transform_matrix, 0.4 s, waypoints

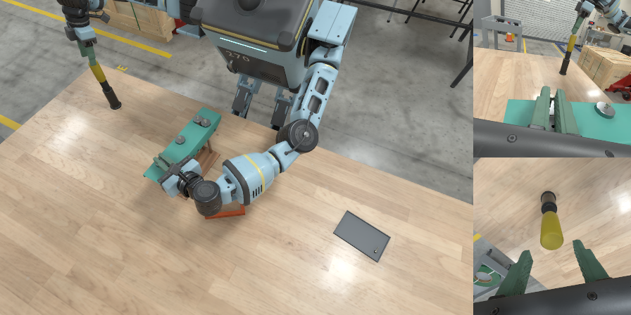R 395 -506 249, 21 -7 -98, 34 94 0, 58. L 615 -49 203, -27 -95 -15, -96 27 -1, 8. Base. Camera 904 369 901, -47 -27 -84, -46 89 -2
right matrix: -0.916 0.343 0.206 0.395 0.336 0.939 -0.073 -0.506 -0.219 0.003 -0.976 0.249; gripper: 0.058
left matrix: -0.054 -0.962 -0.267 0.615 -0.143 0.272 -0.951 -0.049 0.988 -0.013 -0.152 0.203; gripper: 0.008
base: 0.000 0.000 0.000

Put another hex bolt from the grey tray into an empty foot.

right matrix: -0.916 0.344 0.206 0.395 0.336 0.939 -0.073 -0.506 -0.218 0.002 -0.976 0.249
left matrix: -0.055 -0.962 -0.266 0.613 -0.143 0.271 -0.952 -0.049 0.988 -0.014 -0.152 0.202; gripper: 0.000
